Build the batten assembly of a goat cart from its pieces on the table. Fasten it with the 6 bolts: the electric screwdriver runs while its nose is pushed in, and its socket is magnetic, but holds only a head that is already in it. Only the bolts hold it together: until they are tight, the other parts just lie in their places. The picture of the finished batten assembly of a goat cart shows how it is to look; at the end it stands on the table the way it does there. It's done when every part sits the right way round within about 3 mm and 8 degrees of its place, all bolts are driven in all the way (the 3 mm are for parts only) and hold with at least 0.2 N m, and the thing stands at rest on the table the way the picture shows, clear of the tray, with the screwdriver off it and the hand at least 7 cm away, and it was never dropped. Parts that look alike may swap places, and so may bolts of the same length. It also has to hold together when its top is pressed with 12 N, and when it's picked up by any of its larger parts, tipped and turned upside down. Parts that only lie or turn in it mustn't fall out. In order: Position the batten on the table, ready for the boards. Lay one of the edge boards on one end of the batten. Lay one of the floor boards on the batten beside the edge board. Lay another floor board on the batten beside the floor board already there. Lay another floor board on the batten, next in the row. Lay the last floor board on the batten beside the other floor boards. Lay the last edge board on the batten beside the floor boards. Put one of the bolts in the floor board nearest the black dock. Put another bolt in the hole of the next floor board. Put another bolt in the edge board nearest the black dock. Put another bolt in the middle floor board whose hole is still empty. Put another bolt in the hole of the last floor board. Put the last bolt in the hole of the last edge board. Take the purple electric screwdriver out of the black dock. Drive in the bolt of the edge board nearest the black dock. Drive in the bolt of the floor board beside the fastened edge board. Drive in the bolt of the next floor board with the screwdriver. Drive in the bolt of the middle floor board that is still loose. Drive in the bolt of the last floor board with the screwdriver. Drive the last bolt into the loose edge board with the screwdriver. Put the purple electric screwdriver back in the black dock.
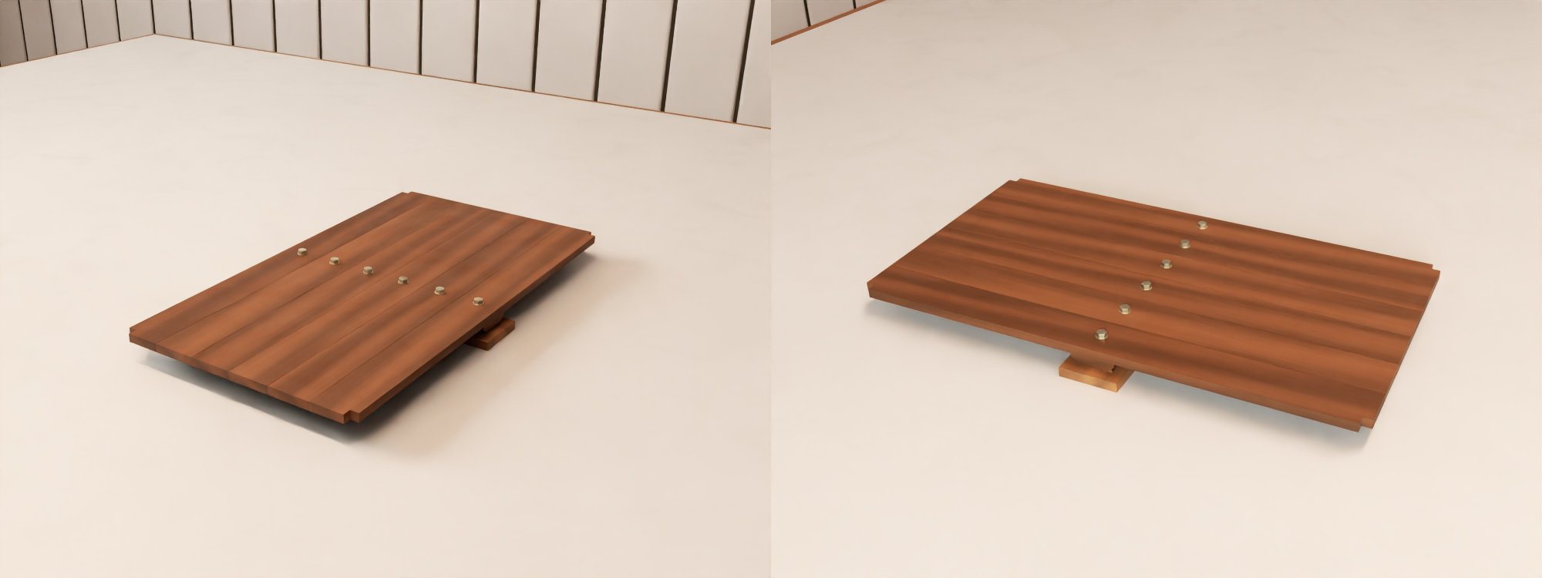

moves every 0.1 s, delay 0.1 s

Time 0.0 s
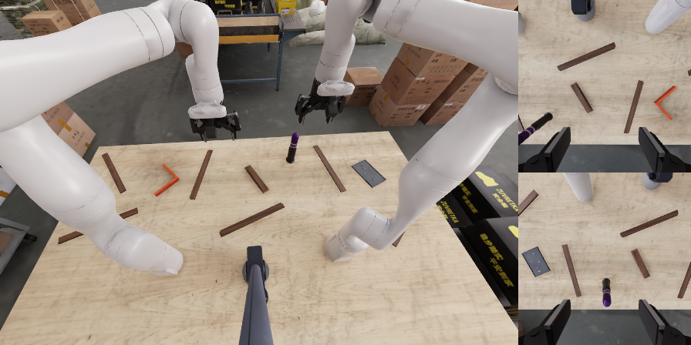C556 R546609376499600500400499494085e603533320 L467615361501600499400501493085e418528300

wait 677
L501501500500500500460
L502506502500499500460
L505514504500497500460
L510525506500495500472
L515535508500493500500
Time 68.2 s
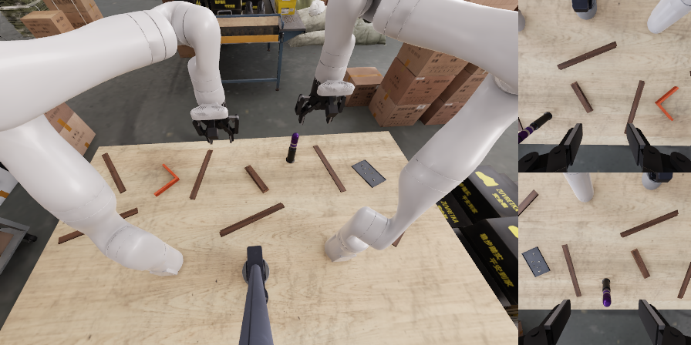C556 R546609376499600500400499494085e603533320 L468617362501600499400501491049e419528301

L519545510500491500500
L520549512500490500500
L521551512500490500500
L521551513501489500500
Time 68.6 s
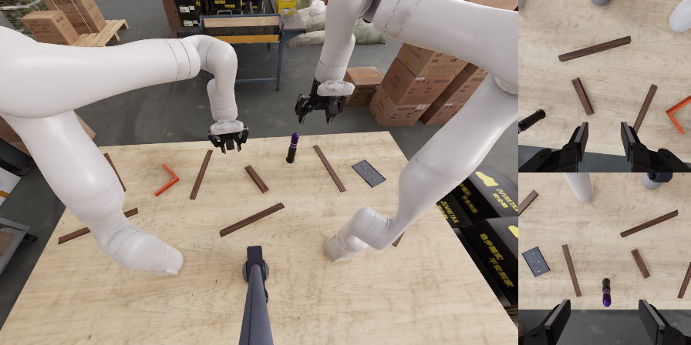C556 R546609376499600500400499494085e603533320 L476635366500600499402500479045e425531311

L522551512501489499500
L522551512501490499500
L521552512501490499500
L521553512501490500500e532522526
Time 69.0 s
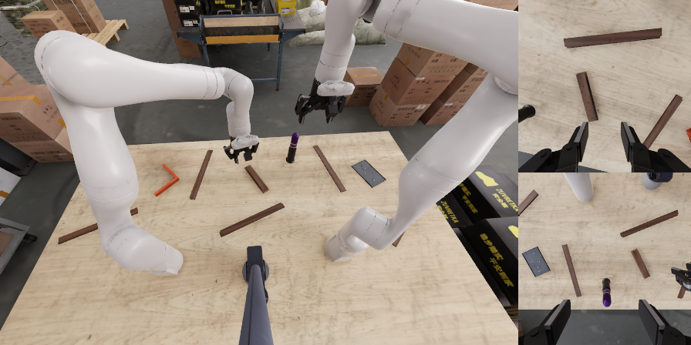C556 R546609376499600500400499494085e603533320 L486659372501600499407500463045e438540327

L520552512501490500500
L520550511501490499500
L517546510501492499500
L513541508501494499500
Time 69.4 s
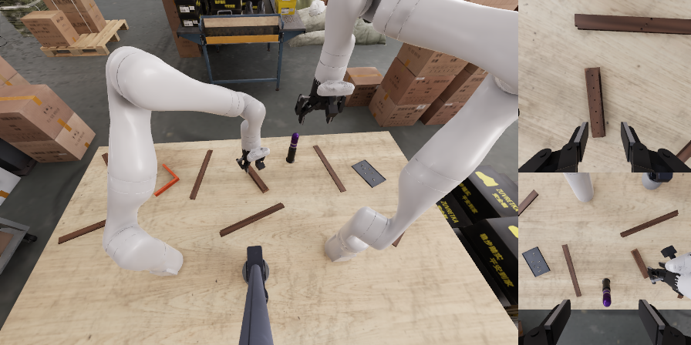C556 R546609376499600500400499494085e603533320 L493678376501600499413500451045e448548335

L508533505501496499500
L503525503
L500516502
L500509501500500500500
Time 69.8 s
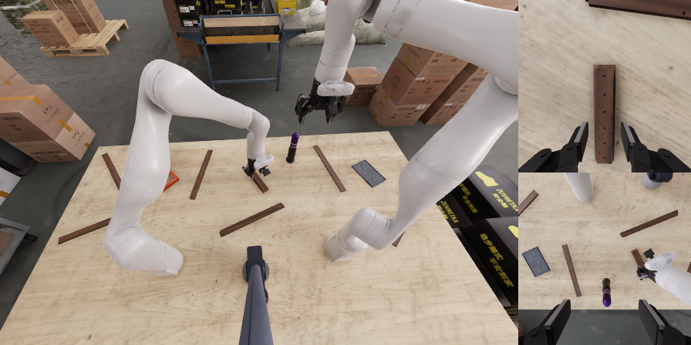C556 R546609376499600500400499494085e603533320 L497692378501600499416501446045e455556341

hold
L500501500
hold
hold
hold
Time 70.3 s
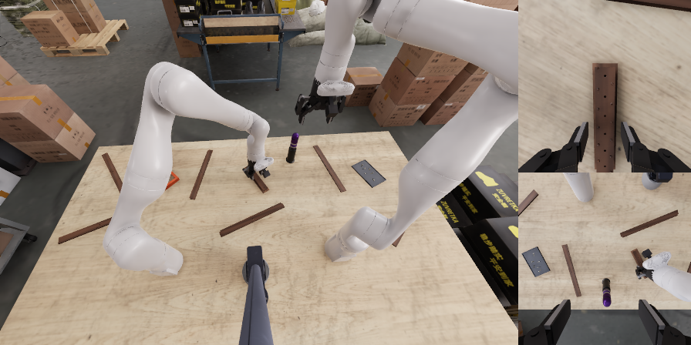C556 R546609376499600500400499494085e603533320 L497695378501600499416501446045e456557343

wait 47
L500501500
L499504500
L499507500
L499508500
L500506500
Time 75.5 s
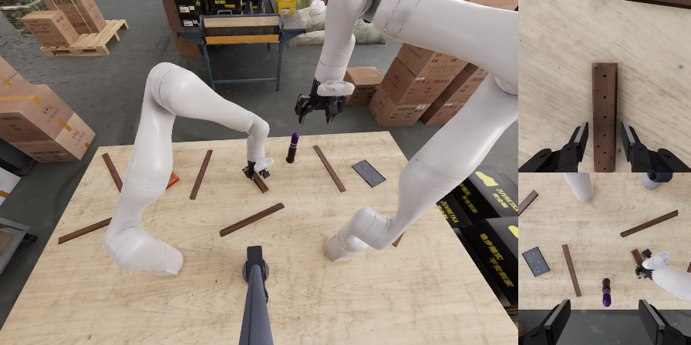C556 R546609376499600500400499494085e603533320 L497696378501600499416501446045e456558343

L500504500
hold
hold
L500500500500500500472
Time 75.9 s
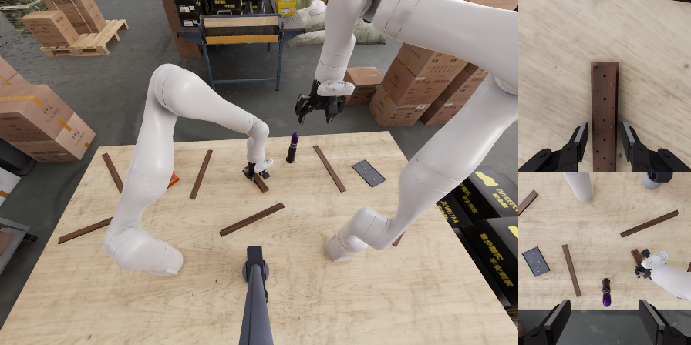C556 R546609376499600500400499494085e603533320 L497698378501600499416501446045e456559344

hold
hold
hold
hold
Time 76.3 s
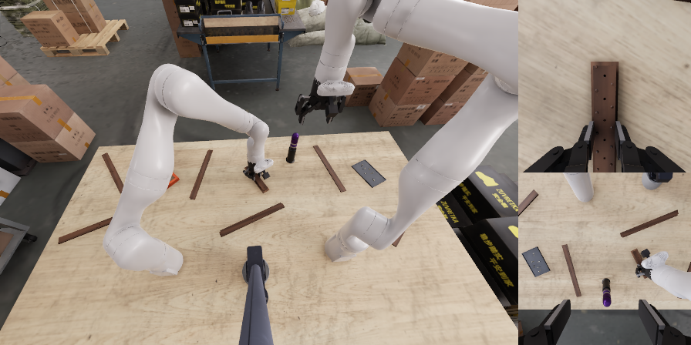C556 R546609376499600500400499494085e603533320 L497698379501600499416501446027e456559344

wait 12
L500498500
L500496500
L500492500500501500500
L500488498500502500500
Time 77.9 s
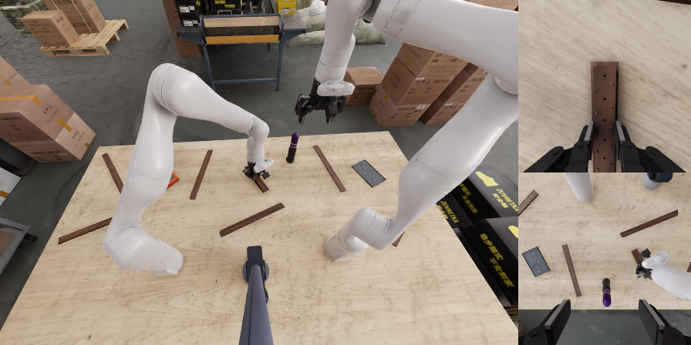C556 R546609376499600500400499494085e603533320 L497697378501600499416501446026e456558344

L499486495500506500500e496490490
L498485488500512500500
L497489482500518500500
L497493477500523500500
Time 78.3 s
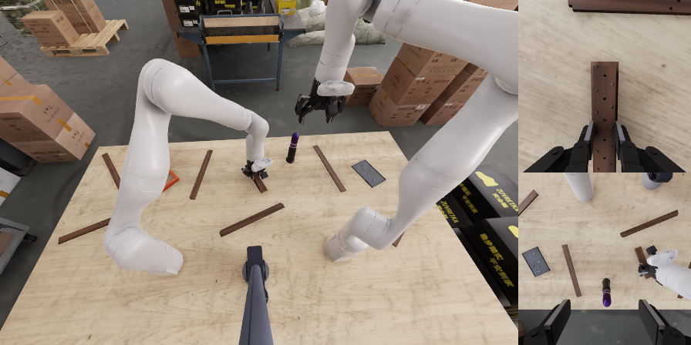C556 R546609376499600500400499494085e603533320 L496691375501600499410501457026e454555340

L496499477500524500500
L496504479500521500500
L497508485499515500500
L498512491499509500500
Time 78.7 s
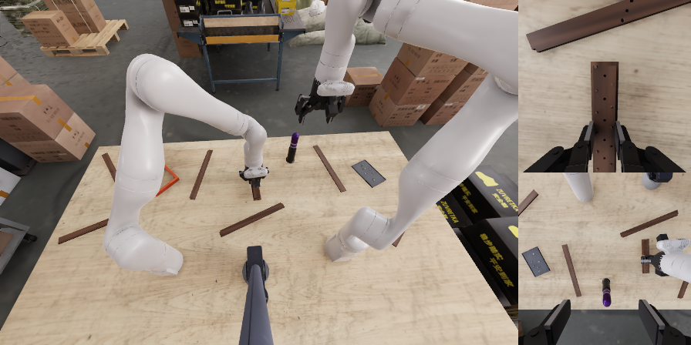C556 R546609376499600500400499494085e603533320 L494692365501600499401501489026e450551338

L500512496500504500500
L500512498
L500509500
L499506501
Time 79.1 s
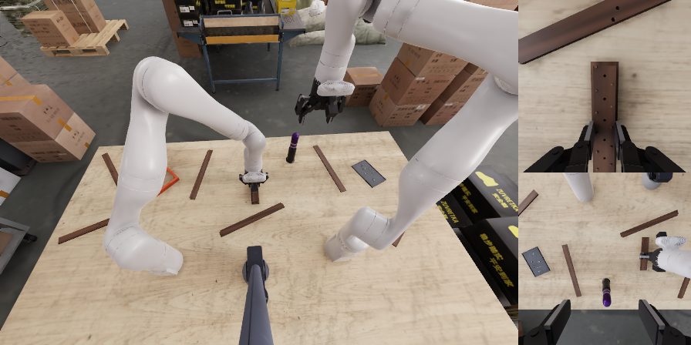C556 R546609376499600500400499494085e603533320 L494696364501600499400501493026e452553340

L500503500
hold
L500501500
hold
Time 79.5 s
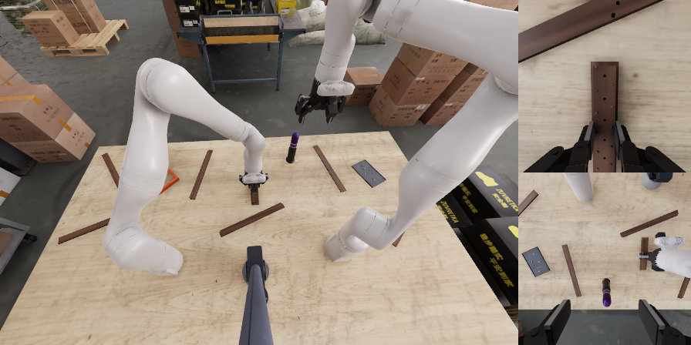C556 R546609376499600500400499494085e603533320 L494698364501600499400501493026e453554341

hold
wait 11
L500500500500500500515
L500500500500500500514
hold
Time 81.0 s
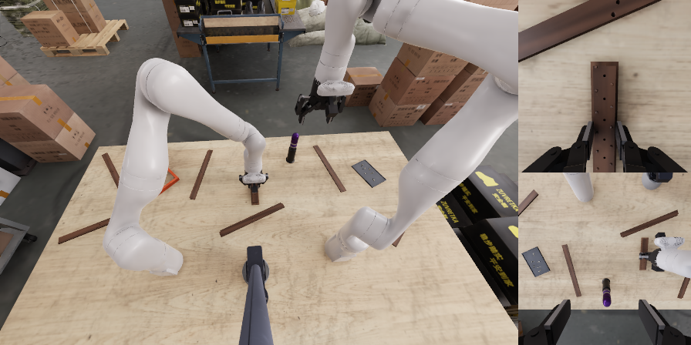C556 R546609376499600500400499494085e603533320 L494698364501600499400501493041e453554341

hold
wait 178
R500500500500500500460
R497504497500502500460 L500497500
R493509494500504500460 L500493500
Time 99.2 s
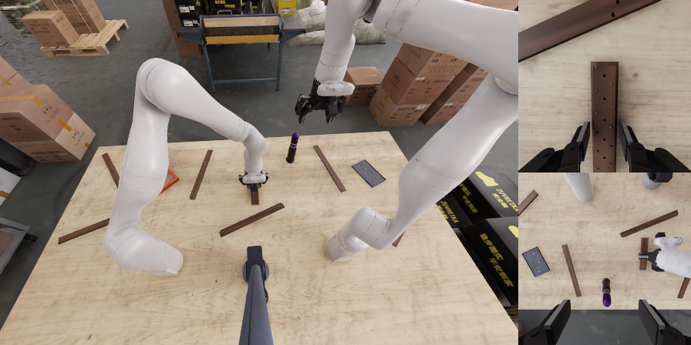C556 R546609376499600500400499495085e603533320 L494698364501600499400501493041e453554341

R487517488500507500500 L499485500500499498500
R481524483500510500470 L496478500500497497503
R474532478500514500500 L490472501500492493503
R471536476500516500500 L486469501500488488503
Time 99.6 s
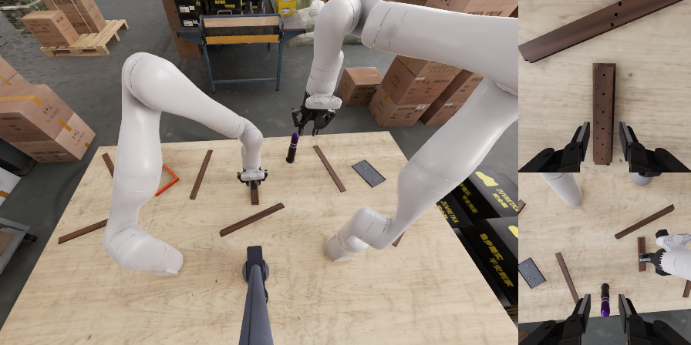C556 R539619369500600500400500510038e598531318 L492689364506600499401506488043e445548337

R472536475501516501500e476493488 L481471502499485485495
R474534477501514501500e473492485 L480474502498484483500
R476530479501513501500e474494488 L479478502497484483500
R478527482500512501500e478496494 L480480502496485484500
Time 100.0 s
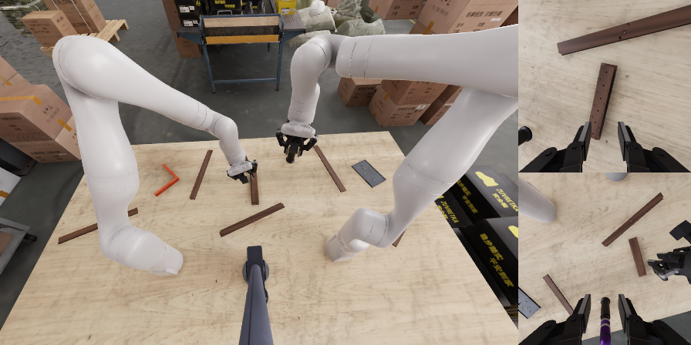C556 R529632361500600500404500528038e590530316 L485679365525597501408524469039e428541334

R479525483500511501500e481498497 L482482500495487484500
R480524483501511501500e482499500 L482483501495487485500
R480524483501511501500e483500502 L483483501495487485500
R480524483500511501500e482501504 L484482502494488485500
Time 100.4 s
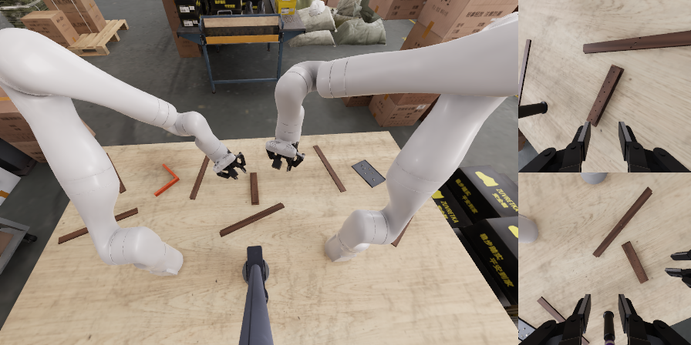C556 R520643353500600501410500544038e581529316 L478671366544590503423540450038e406539331

R480525483500510501500e480501505 L483482502493488484500
R479526481500511501500e477502505 L482481502492488483500
R478528479500512501500e474503505 L480480501490488482500e438518492
R476529478500513501500e470504504 L480478502489487481500
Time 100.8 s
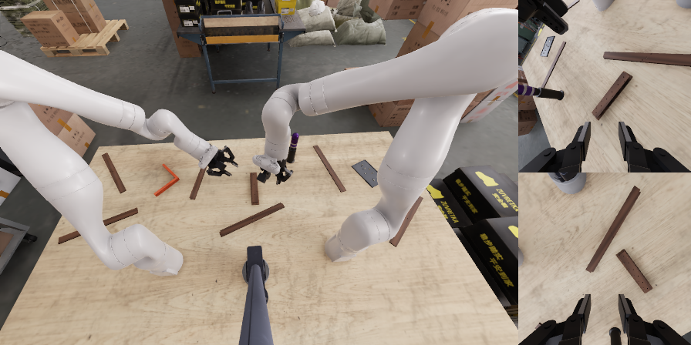C556 R511655345500600500420500560038e569530320 L469662367564577504446549432038e377543327

R475531477501513501500e465505502 L479476501488487479500
R474533476501514500500e460506500 L477475501487488478500
R473535475501515500500e455508496 L476473502486488478500
R472536475501515501500e452510491 L476473502485489477500
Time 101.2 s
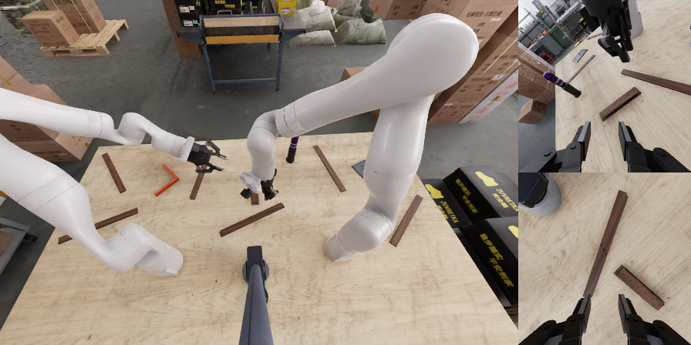C556 R500669335501600501434500575038e552533321 L460651367582557506474546415038e354553320

R472537475500515501500e450513488 L475471501483490476500
R472537475500516501500 L472470502481491475500
R475536479501514501500 L471470503480493475500
R480534483501510501500 L471471503480494475500
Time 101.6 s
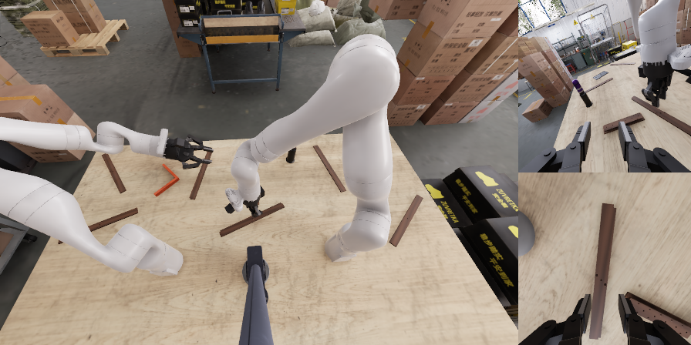C556 R490683326500600500450500587038e536538318 L450641368594532506496530405038e340562315

R488530489500506501500 L474473503482496477500
R493525494500503501500 L478476502484498480500
R498518498 L484482501488499485500
R499511499 L489488501492500490500
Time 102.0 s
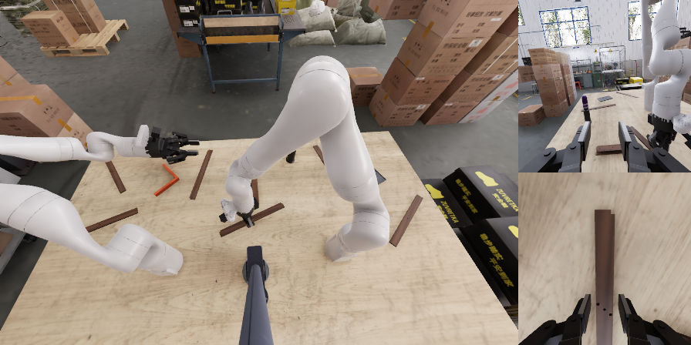C556 R486695322500600501458499591038e521546318 L439629369600504507507504400038e328576311

R500505500500500500500 L494494500496500494500
L497498501498500497500
hold
hold
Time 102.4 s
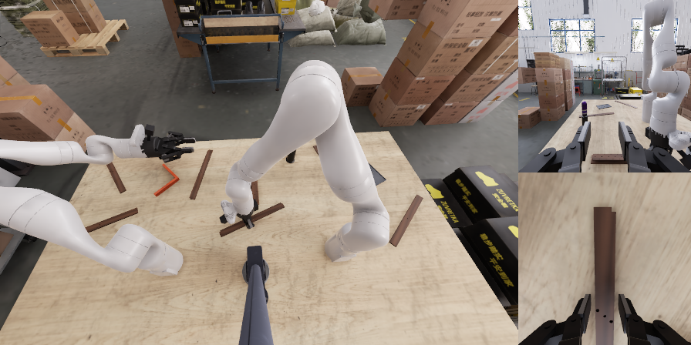C556 R486697322500600501458499591038e520547318 L438628369600499507507499400038e326578311

hold
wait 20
R500503500
R500506500
R501507500
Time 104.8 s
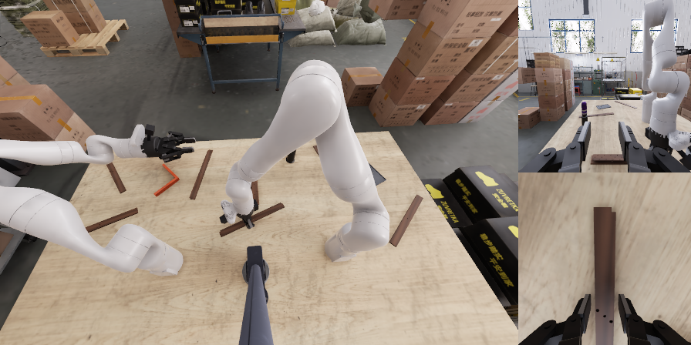C556 R485697322500600501458499591038e520547318 L438628369600499507507499400038e326578311

R500506500
R500504500
R500502500500500500480
hold
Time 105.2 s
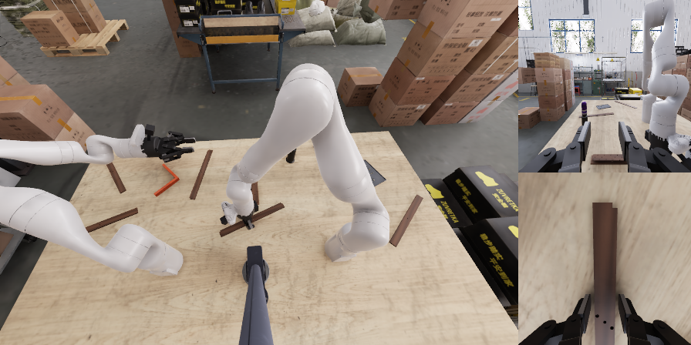C556 R486699322500600501458499591038e518548319 L438628369600499507507499400038e326578311

hold
hold
hold
hold
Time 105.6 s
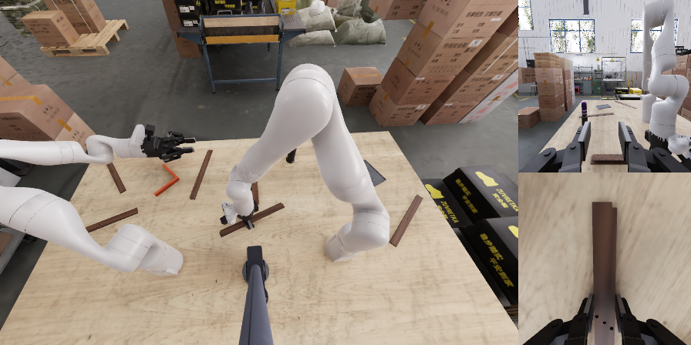C556 R486699322500600501458499591027e518548319 L438628369600499507507499400038e326578311

hold
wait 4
Re503500507
hold
hold
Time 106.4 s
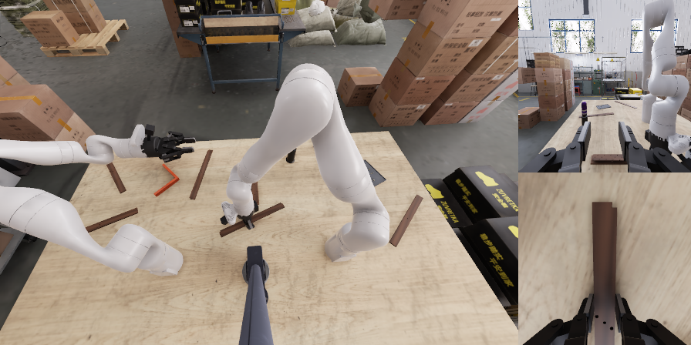C556 R486699322500600501458499591027e518548320 L438628369600499507507499400038e326578311

hold
hold
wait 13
R500499500
R500497500
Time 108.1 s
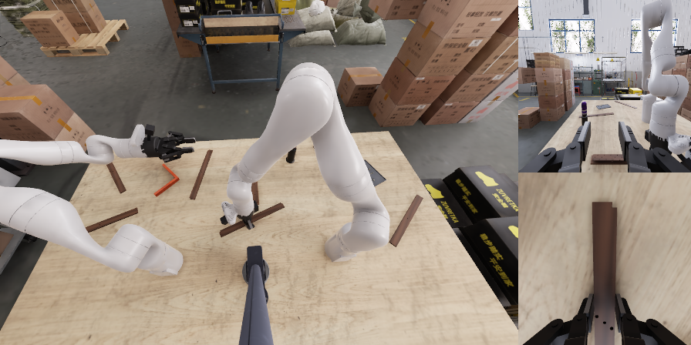C556 R486699322500600501458499591027e519548321 L438628369600499507507499400038e326578311

R500494500
R500487500
R499478501500501501500
R499469504500501504500
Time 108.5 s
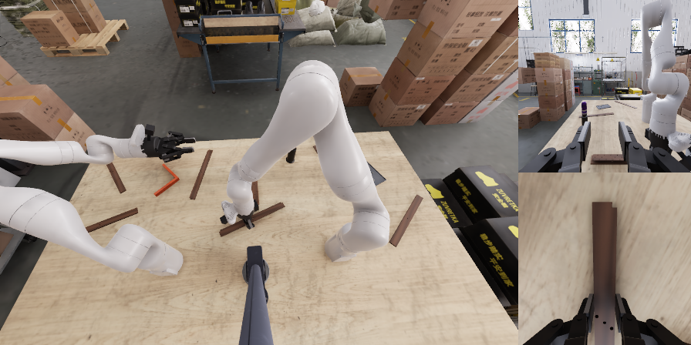C556 R486697322500600501458499591027e521547320 L438628369600499507507499400038e326578311

R501462508499502507500
R503458513498503511500
R503456518498504515500
R504462518498503516500
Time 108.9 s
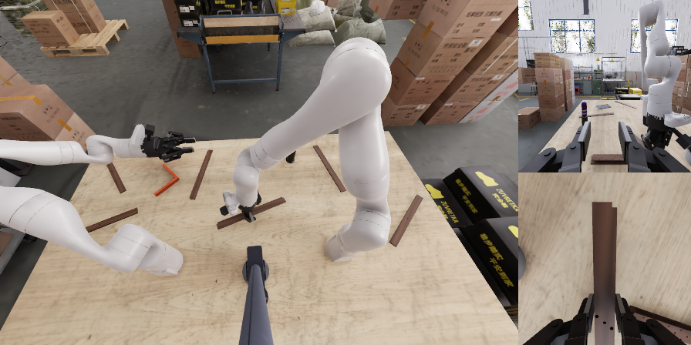C556 R486682325490600501461495592027e538538319 L438628369600499507507499400038e326578311

R503470516497503514500
R502477514497503512500
R501478514498503512500
R502479513498503512500 L501500500
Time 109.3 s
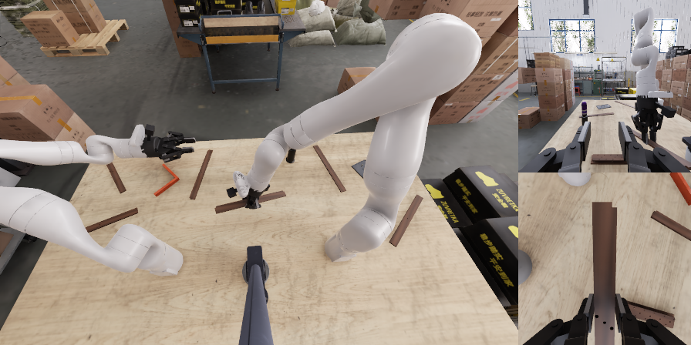C556 R487668332470595499466490594027e559531320 L438628369600499507507499400038e326578311

R502480513497502512500 L503500500
R503482513497502511500 L505500500
R502482513497502511500 L506500500
R502483512497502511500 L505500500
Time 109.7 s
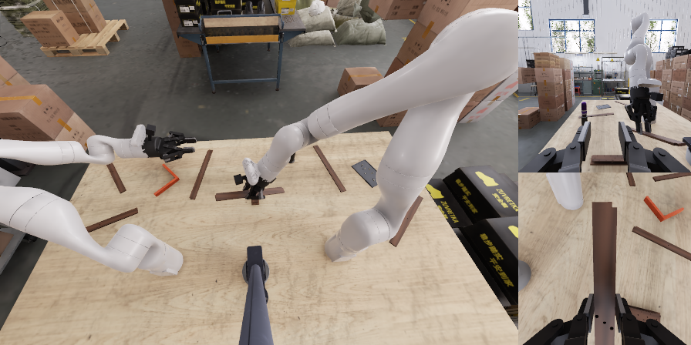C556 R488660337455589498472487595027e573530320 L439628369600499507507499400038e326578312

R502483513497502511500 L507500500
R501482514497502512500 L512500501
R501481515496502513500 L517500501
R502481514496502514500 L518500501
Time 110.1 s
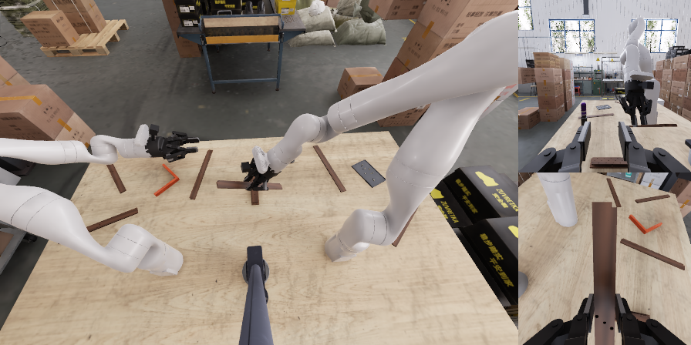C556 R489652342442581498477486596027e587531324 L442628369600499507507499400038e327579313

R502479516496503515500 L520500502
R503474521495503519500 L532500502e508501521
R504467527493503524500e578553546 L544500503
R506465530492504527500 L549499503
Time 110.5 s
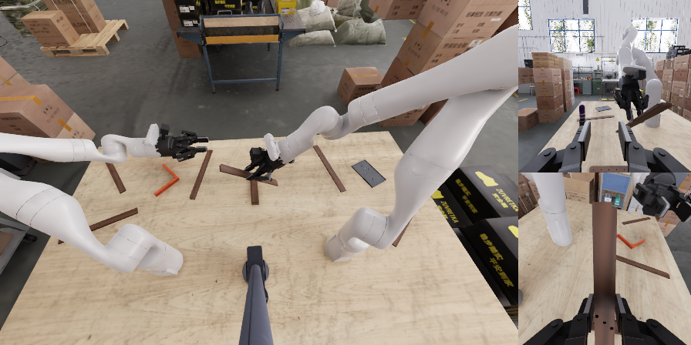C556 R490643349426567496483487598027e608540335 L452628370600499507507499400038e329580320

R506466530492503527500 L548500504
R506469530492503527500e565589542 L545500503
R506472531492502526500 L542500503
R506477527492502524500 L535499502
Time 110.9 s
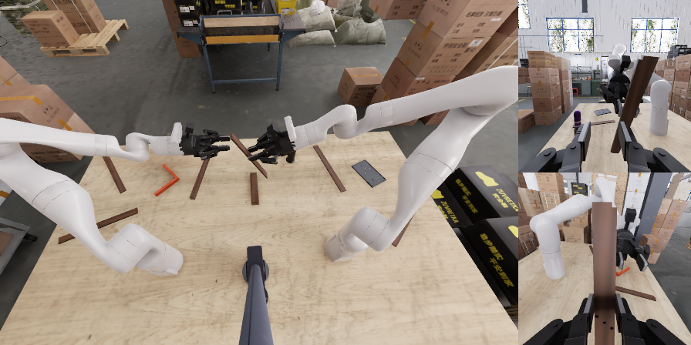C556 R493630361407535495492492599027e638570352 L472628371600499506506500400038e334585335

R506481526493501522500 L530499502
R504487517495500517500 L521500502
R503492512497500511500 L514501502
R501497505498500505500 L506500502
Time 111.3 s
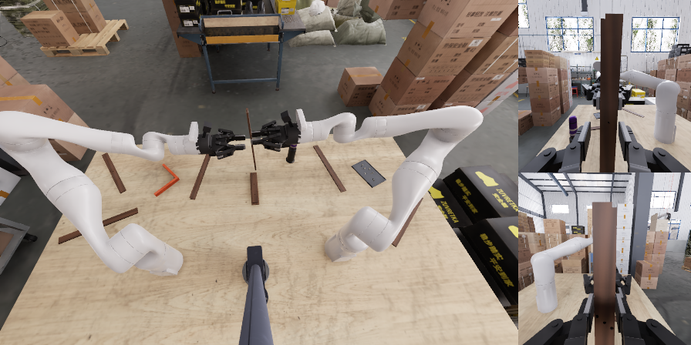C556 R495621371400503494494500600027e652607362 L486628372600499507507499400038e339592346

R501499503499501502500
hold
hold
L500500500
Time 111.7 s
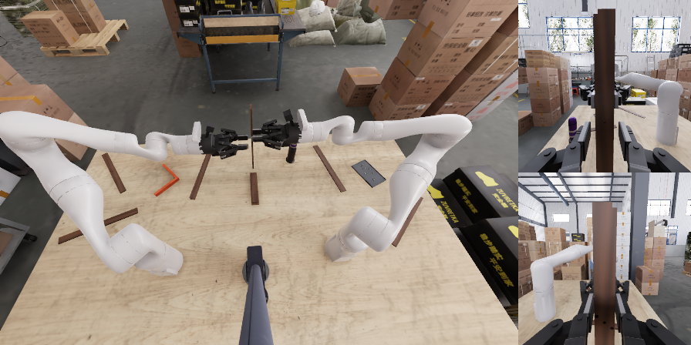C556 R496621372400500495495501600027e652610363 L487628372600499507507499400038e339592347

hold
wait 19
L501500500
L505500500500501500500
L508500500
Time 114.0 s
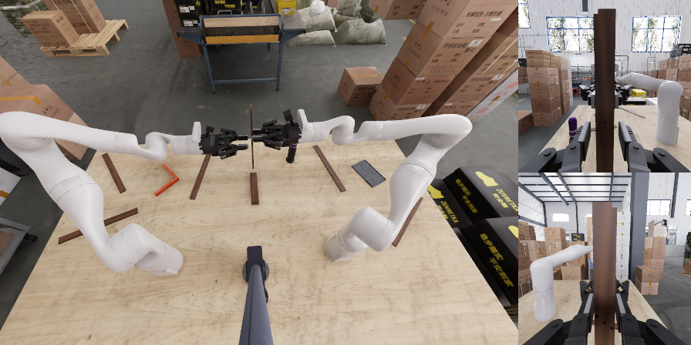C556 R496621372400500495495501600027e652610363 L487628372600499507507499400038e340592347

L509500501500501501500
L507500501
hold
L501500500500500500480
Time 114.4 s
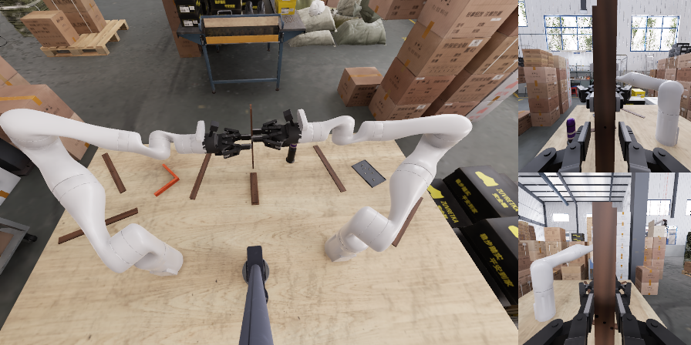C556 R496621372400500495495501600027e652610363 L490628372600500506506500400038e342592350

hold
hold
hold
hold
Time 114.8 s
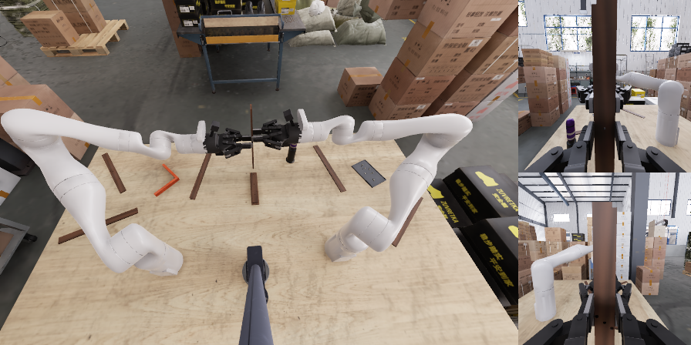C556 R496621372400500494494501600027e652609363 L490628372600500506506499400028e342592350

hold
hold
hold
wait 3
Le495510501
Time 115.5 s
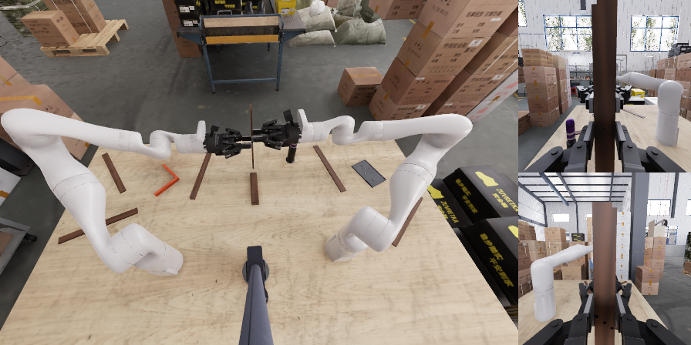C556 R496621372400500495495501600027e652610363 L490628372600500505505499400028e342592350

hold
hold
hold
hold
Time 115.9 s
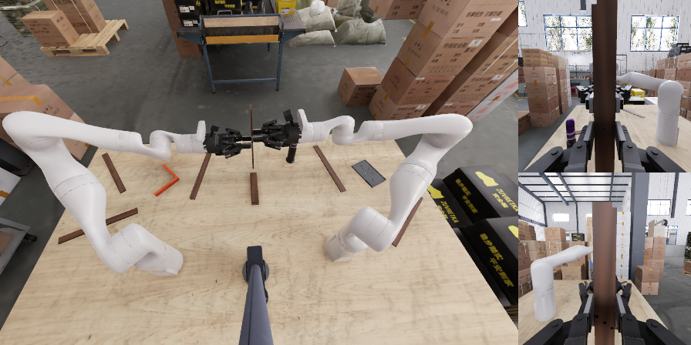C556 R496621372400500495495501600027e652609363 L490628372600500506506500400028e341595350

hold
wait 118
R499500501500500500515
R499500501500500500513
R500500500
